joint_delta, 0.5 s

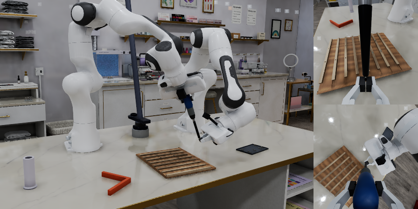R joints 36 -4 -5 135 46 47 -134, 470 -37 287, -13 56 -82, 75 60 29, 34. L joints 24 30 -3 123 78 67 29, 496 39 95, -30 -83 -46, -94 34 0, 2. Camera 1574 -923 509, -82 54 -17, 55 84 1

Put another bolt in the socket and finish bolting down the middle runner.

R502514502498510489490466 L500499500500500501500501
